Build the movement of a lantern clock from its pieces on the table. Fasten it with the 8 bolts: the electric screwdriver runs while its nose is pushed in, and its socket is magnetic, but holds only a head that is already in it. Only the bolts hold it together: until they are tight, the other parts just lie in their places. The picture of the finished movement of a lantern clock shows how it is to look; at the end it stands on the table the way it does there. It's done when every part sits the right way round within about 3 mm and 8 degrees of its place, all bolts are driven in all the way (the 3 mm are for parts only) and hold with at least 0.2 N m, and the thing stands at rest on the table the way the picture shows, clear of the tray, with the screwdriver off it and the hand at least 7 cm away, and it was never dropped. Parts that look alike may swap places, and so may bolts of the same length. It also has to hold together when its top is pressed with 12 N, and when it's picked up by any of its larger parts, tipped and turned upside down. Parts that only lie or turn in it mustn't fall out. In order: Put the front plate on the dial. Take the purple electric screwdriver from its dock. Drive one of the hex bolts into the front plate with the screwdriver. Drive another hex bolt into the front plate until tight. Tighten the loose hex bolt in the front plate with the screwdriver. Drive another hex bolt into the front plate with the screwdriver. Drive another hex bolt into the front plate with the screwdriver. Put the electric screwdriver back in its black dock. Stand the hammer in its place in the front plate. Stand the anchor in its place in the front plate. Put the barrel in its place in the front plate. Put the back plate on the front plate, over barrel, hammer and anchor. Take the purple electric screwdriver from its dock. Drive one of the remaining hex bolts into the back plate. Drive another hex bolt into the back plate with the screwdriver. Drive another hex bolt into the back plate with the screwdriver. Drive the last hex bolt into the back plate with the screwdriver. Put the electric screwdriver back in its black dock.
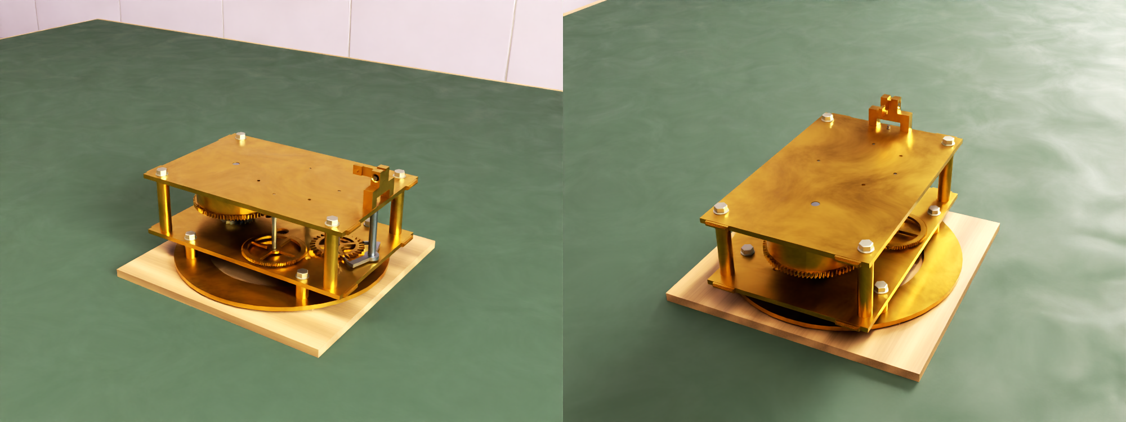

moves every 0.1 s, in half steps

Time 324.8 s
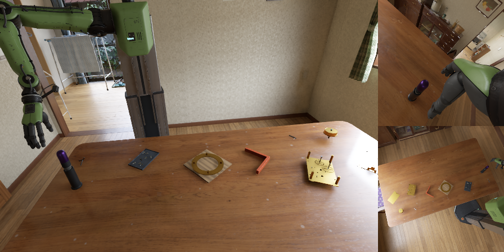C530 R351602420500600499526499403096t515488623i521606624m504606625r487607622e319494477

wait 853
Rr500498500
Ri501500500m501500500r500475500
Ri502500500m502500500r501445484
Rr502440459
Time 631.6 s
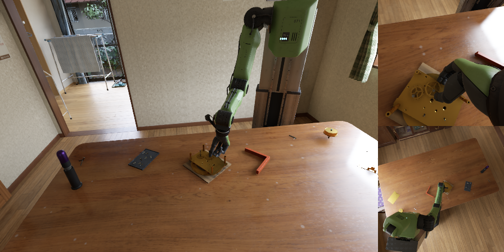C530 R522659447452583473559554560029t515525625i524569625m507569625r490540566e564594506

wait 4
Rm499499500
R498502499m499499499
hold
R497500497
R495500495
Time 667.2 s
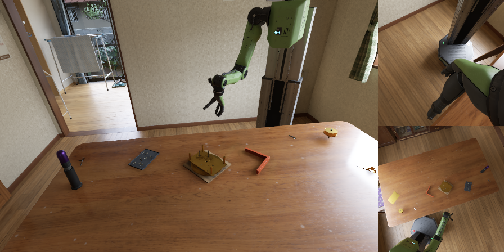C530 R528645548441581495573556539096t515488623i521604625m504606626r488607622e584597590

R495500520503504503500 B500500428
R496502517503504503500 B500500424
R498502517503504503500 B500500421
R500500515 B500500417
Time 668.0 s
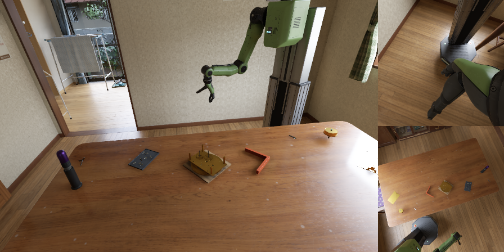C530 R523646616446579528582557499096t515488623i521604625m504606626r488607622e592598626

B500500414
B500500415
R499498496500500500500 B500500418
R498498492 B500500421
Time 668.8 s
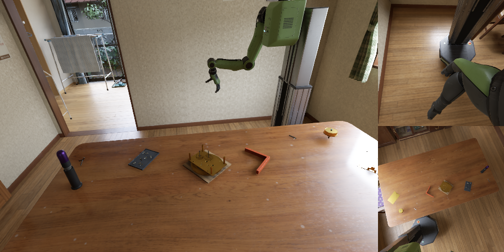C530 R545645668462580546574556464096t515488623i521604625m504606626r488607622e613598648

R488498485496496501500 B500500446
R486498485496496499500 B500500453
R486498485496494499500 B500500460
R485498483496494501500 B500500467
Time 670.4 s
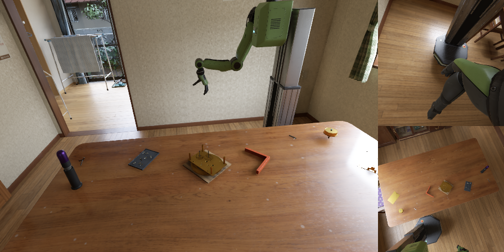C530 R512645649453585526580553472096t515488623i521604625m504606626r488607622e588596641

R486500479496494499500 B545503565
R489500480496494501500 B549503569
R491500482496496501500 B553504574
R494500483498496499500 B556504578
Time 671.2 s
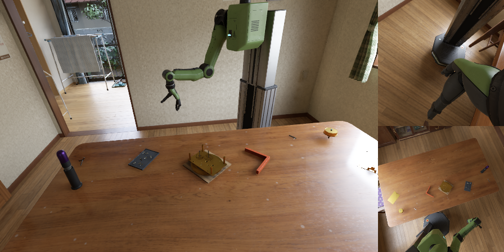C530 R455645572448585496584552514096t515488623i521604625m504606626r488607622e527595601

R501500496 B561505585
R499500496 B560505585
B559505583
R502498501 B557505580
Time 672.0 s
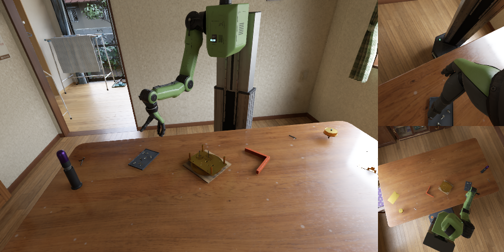C530 R438645484455586475570552550096t515488623i521604625m504606626r488607622e490595541

R495500514500504502500 B541503557
R494498518501504504500 B536503551
R493498520501506504500 B531502544
R491498523503506503500 B527502535
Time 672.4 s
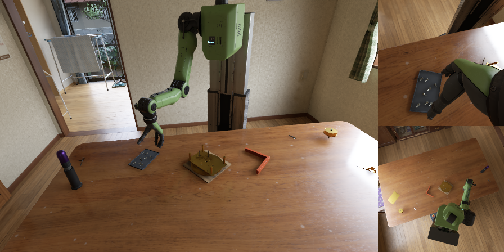C530 R440645458456585471563553558096t515488623i521604625m504606626r488607622e483596519

R488498524503506503500 B521502528
R487500522503506503500 B516501520
R488500524501508504500 B510501513
R488498526501508506500
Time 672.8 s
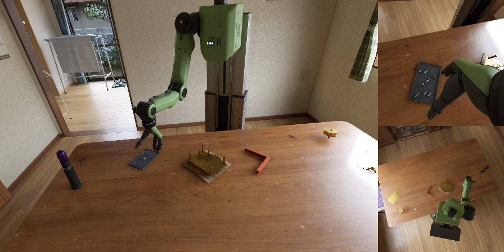C530 R439645452453584473561553559096t515488623i521604625m504606626r488607622e480596512

R487498522501506504500
R490498517501504504500
R496500509
R499502502
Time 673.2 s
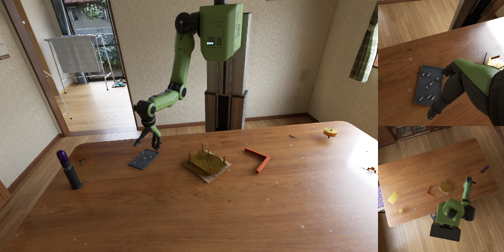C530 R437645455451583474561554558096t515488623i521604625m504606626r488607622e479597514

hold
R498500500
R499500502
R499500502500502500500
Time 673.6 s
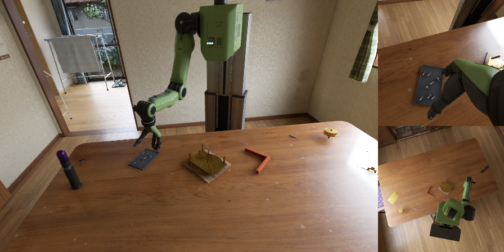C530 R437645455451583474561554558096t515488623i521604625m504606626r488607622e479597514

hold
R500500500500500500500 B500500500
hold
hold
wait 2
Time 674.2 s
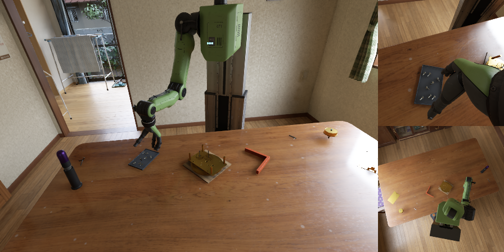C530 R437645455451583474561554558096t515488623i521604625m504606626r488607622e479597514

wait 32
R500498498t500509502i500493501m500493500r500492500
R497496497497502503500t500508502i500494501m501500500r500493500
R494492491493504504500t500510503i500497501m500498500r500493500
R488488486489508507500t500515503i500497500m500497500
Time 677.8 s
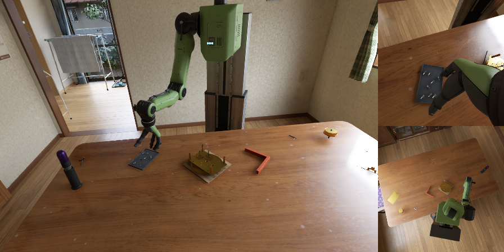C530 R436644454449582473561556556089t515495625i520595627m504604626r488600622e479597514

R479480481484512510500t500521503i500494501m500493501r500498500
R471474474479516514500i500492501
R468470471475518515500t500513500i500494500m500496500r500498500
R467466469473518515500i500497500
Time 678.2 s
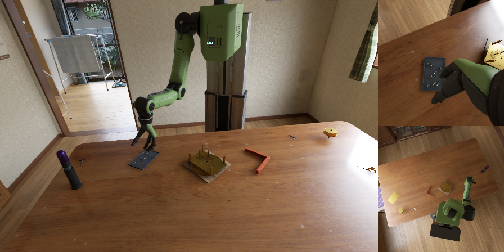C530 R430639449439573468561569540061t515517628i520588628m504597626r488598622e478597515

R470464471473518515500t500503499i500498500m500498500
R469462469471518514500t500502499i500497500m500497500r500498500
R467464469471518514500t500502499i500497499
R468464471470516512500t500502498m500497499
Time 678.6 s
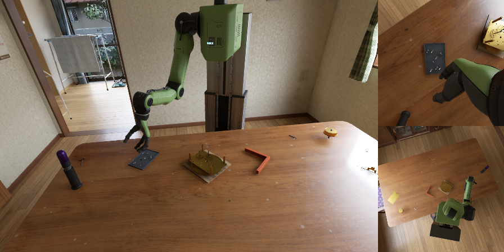C530 R423631443428559464557580516053t515521627i520584628m504594626r488596622e475596516

R468462473470516512500t500489498i501501498m500490499r500489500
R468460473470516512500t500480498i501508498m500499499r500497500
R466458474468516510500t500479499i501511499m500504500r500502500
R466458474468516510500m500507500
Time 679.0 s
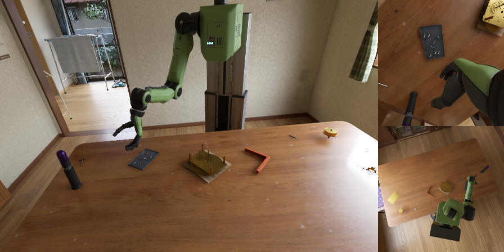C530 R416622437419544462551586491071t515505625i521590626m504591625r488591622e473596517

R467458475467516508500i500504500
R467456475467516507500
R467454475467514507500
R468454473466514505500
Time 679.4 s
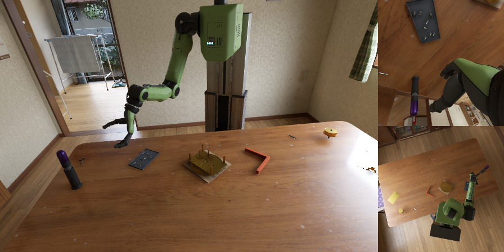C530 R408612432412530463544583465080t515499624i521594626m504594625r488595622e469595518

R468454473466514505500
R466452474466512503500
R467452475466512503500
R467452477466510503500
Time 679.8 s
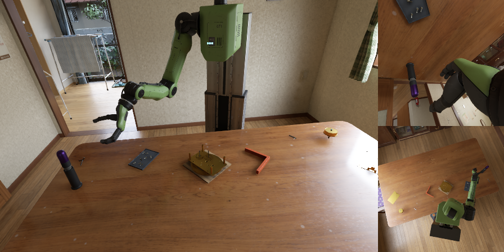C530 R401602427408520465538572442080t515499624i521594626m504594625r488595622e466593517

R466452480465510501500
R467450477465510501500
R469450477465508499500
R470450479465506499500
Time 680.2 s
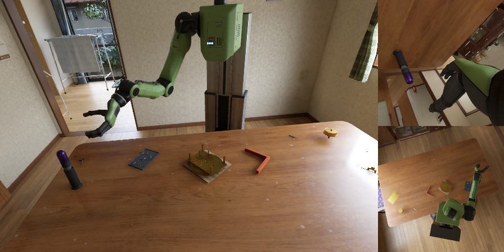C530 R394591423406511468533555423080t515499624i521594626m504594625r488595622e461591516

R468448479465506499500
R468446479464504497500
R468446481462504497500
R468448481464502495500
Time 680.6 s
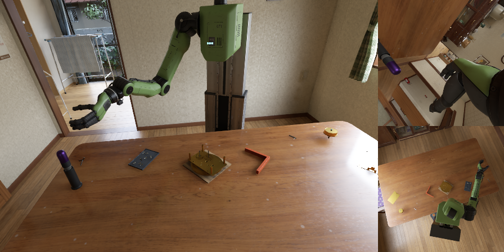C530 R387580418405505469530532410080t515499624i521594626m504594625r488595622e456588515

R469450483466502494500
R473452484468500496500
R478456487472498497500
R481464490477498498500
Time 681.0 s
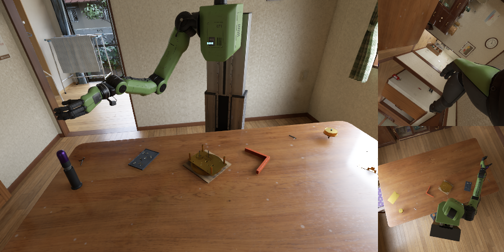C530 R382570415405501469531509405080t515499624i521594626m504594625r488595622e452585513

R486472493483498498500
R493482496489500499500
R497488497494500500500
hold
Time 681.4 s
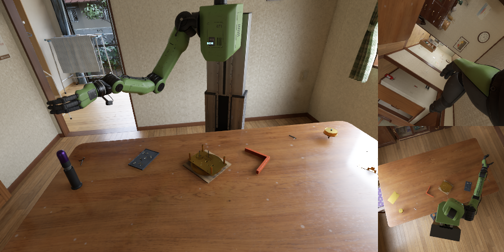C530 R379566414405499469531499405080t515499624i521594626m504594625r488595622e451583513

R500500500500500500500
hold
R500500500
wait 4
R500502500
R500510500e500510500
R500522500e500524500
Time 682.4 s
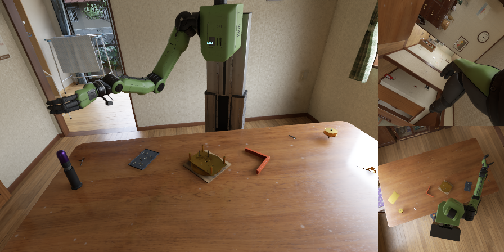C530 R379567414405499469531499405080t515499624i521594626m504594625r488595622e451584513

R500538500e500538500
R500548500e500550500
R502558500e500560500
R502564500e500568498
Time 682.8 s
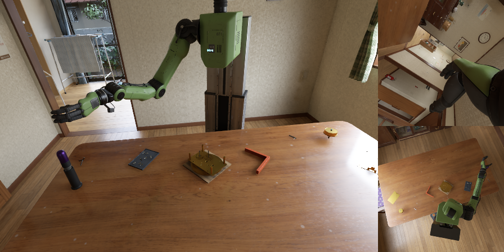C530 R379577414405499468532499405080t515499624i521594626m504594625r488595622e451593513

R502568500e498576499
R500568500e497582497
R500562500e495586495
R500556500e492584494
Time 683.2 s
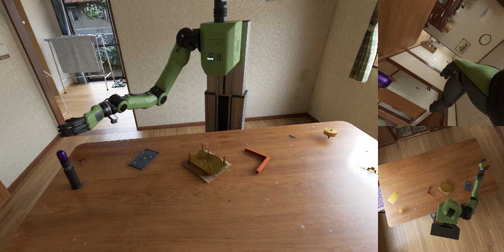C530 R379590414405499468532500405080t515499624i521594626m504594625r488595622e452603513

R502546500e492580494
R502532500e492568492
R500516500e492552492
Re492534494
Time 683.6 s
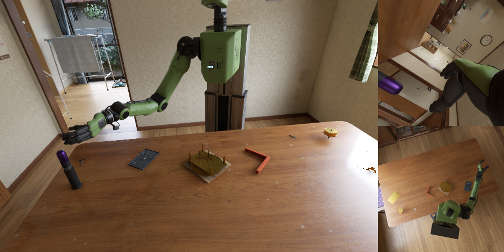C530 R379598414405499468532500405080t515499624i521594626m504594625r488595622e451613513

hold
hold
hold
hold
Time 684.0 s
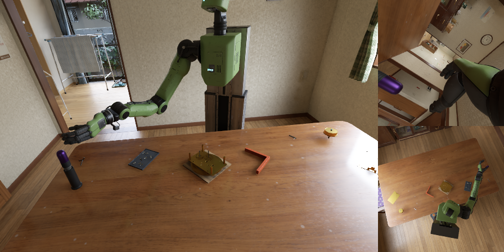C530 R379598414405499469531499405080t515499624i521594626m504594625r488595622e451615512

hold
hold
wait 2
R500506500
R500518500e500518500
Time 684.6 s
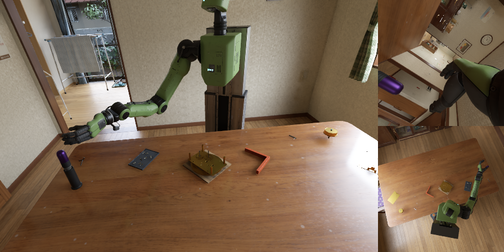C530 R379599414405499469531499405080t515499624i521594626m504594625r488595622e451615513

R502534500e500536500
R502548500e500550500
R500556500e500558500
R500562500e500566498
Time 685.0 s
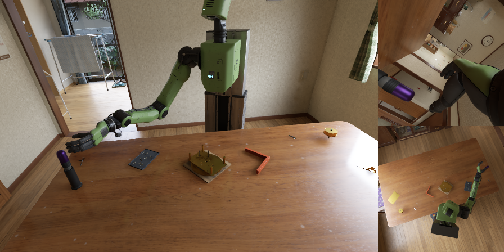C530 R379609414405499468532500405080t515499624i521594626m504594625r488595622e451624513

R500566500e500574498
R502568500e497580497
R500566500e495584495
R500558500e494586493
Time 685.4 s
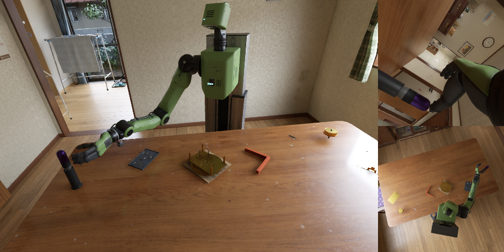C530 R379623414405499468532500405080t515499624i521594626m504594625r488595622e452635513

R500550500e492582494
R502536500e492572492
R500520500e492558492
R500508500e492538494
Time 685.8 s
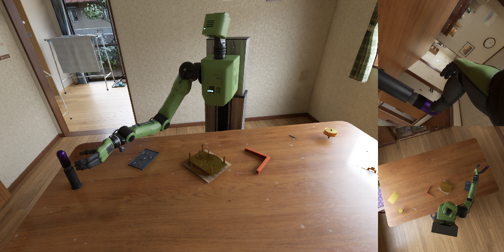C530 R379630414405499468532500405080t515499624i521594626m504594625r488595622e451644513

hold
hold
hold
hold
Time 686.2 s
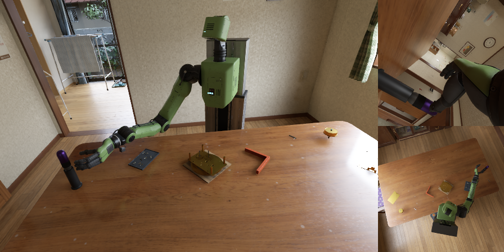C530 R379630414405499469531499405080t515499624i521594626m504594625r488595622e451647512

hold
hold
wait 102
R498498500
R493498504
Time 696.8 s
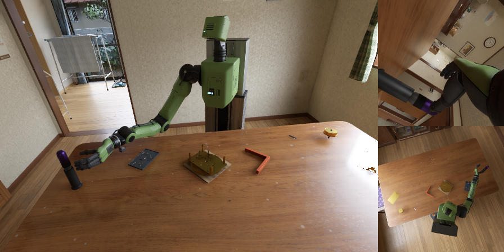C530 R379630414405499469531499405080t515499624i521594626m504594625r488595622e451647513

R486496510500502500500
R471494518500504500500
R460494523500506500500
R454502522500506500500
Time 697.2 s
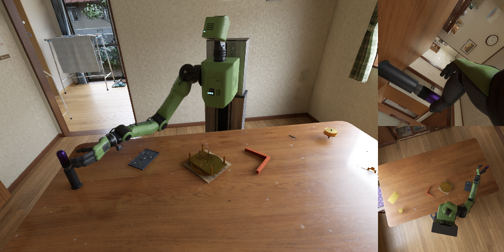C530 R373629418404499472528499404080t515499624i521594626m504594625r488595622e447645514

R453510516500506500500
R449506501500506500500
R446496489500508500500
R447494485500508500500
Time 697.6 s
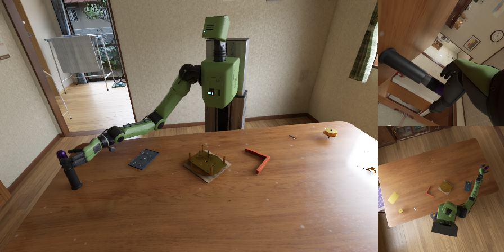C530 R362630418403499476524499403080t515499624i521594626m504594625r488595622e444641512

R447498487500508500500
R449500488500506500500
R453500487500506500500
R460502490500506500500
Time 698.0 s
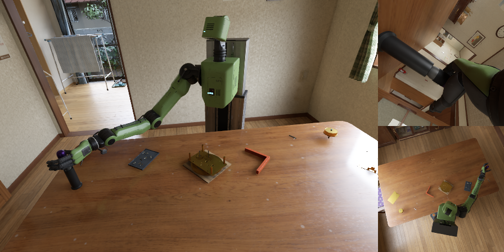C530 R351630415402499481519499402080t515499624i521594626m504594625r488595622e441634504

R469500493
R477500498500504500500
R483498498
R487498499
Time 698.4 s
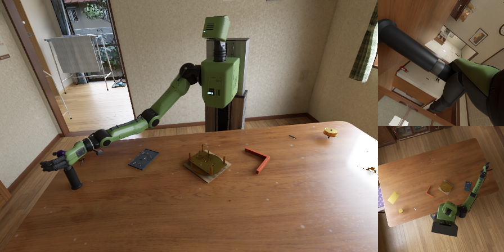C530 R346630415401499483517499401080t515499624i521594626m504594625r488595622e439630500

R494498500500502500500
hold
R498500500
R500500500
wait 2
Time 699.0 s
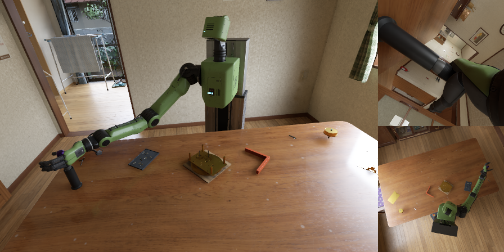C530 R346630415401499484516499401080t515499624i521594626m504594625r488595622e439629499

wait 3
Rt500503500i500495500m500499500
Rt506518500i500471493m500484497r500492500
Rt512537497i500449470m501458480r501463490
Rt514554484i499455446m501450455r502445465
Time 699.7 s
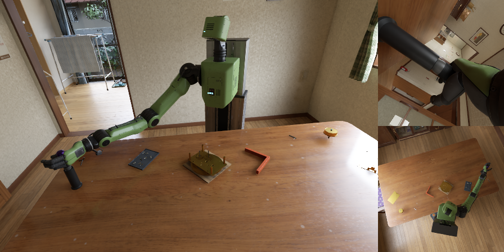C530 R346630415401499484516499401020t524523624i521552609m505565615r488571618e439629499

Rt512543484i500478446m501463448r502453444
Rt506531482i500496470r502479448
Rt503511491i500502486m500497484
Rt501508493i500505489m500500491r500502485
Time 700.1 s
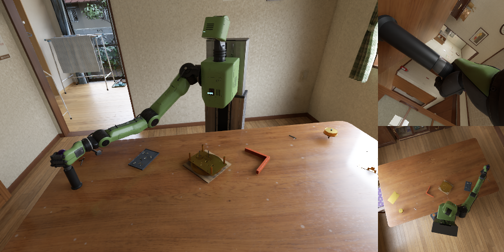C530 R345629415401499484516499401000t532558607i521537574m505538575r490534571e439629499

Rt502506495i500506487m500501490r500504485
Rt501506496i500507487m500502489
Rt501505497i500508487m500502488r499506485
Rt500503498i500509486m500503488r499508486
